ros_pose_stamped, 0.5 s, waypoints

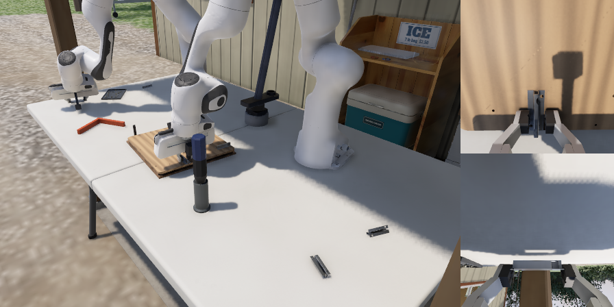R 517 -700 25, -15 -55 -82, 96 -27 0, 57. L 435 116 37, -3 -20 -98, -100 10 1, 18. Camera 945 966 587, -56 -67 -48, -77 64 0
right_pose: {position: {x: 0.5167, y: -0.6999, z: 0.0255}, orientation: {x: 0.760, y: 0.577, z: -0.238, w: 0.182}}
right_gripper: {position: 0.0569}
left_pose: {position: {x: 0.4354, y: 0.1163, z: 0.0367}, orientation: {x: 0.669, y: -0.736, z: 0.064, w: 0.079}}
left_gripper: {position: 0.0178}

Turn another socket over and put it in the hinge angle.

right_pose: {position: {x: 0.5250, y: -0.6377, z: 0.1025}, orientation: {x: 0.768, y: 0.600, z: -0.179, w: 0.135}}
right_gripper: {position: 0.0469}
left_pose: {position: {x: 0.4354, y: 0.1163, z: 0.0405}, orientation: {x: 0.668, y: -0.737, z: 0.064, w: 0.080}}
left_gripper: {position: 0.0180}
